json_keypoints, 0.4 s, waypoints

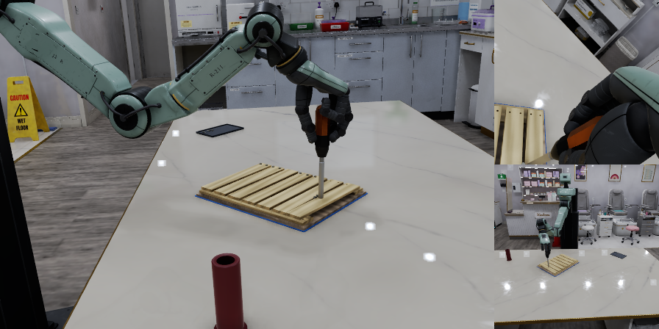R 787 15 171, 1 -1 -100, 87 49 0, 20, tips 20 36 148, 30 73 149, 8 76 150, -14 52 67. Base. Camera 870 -999 445, -23 92 -32, 97 22 -5
{"arm": {"points": [785.6, 16.3, 290.5, 769.7, 5.2, 170.4, 804.2, 24.5, 170.6], "thumb": [19.6, 36.1, 148.5], "index": [30.2, 73.3, 149.3], "middle": [8.1, 76.2, 150.0], "ring": [-14.2, 52.2, 67.5]}, "base": [0.0, 0.0, 0.000]}

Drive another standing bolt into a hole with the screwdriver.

{"arm": {"points": [785.3, 16.4, 291.5, 776.0, 8.9, 171.4, 797.5, 20.9, 171.5], "thumb": [23.9, 74.7, 131.7], "index": [27.0, 52.9, 141.3], "middle": [7.1, 56.2, 140.0]}}
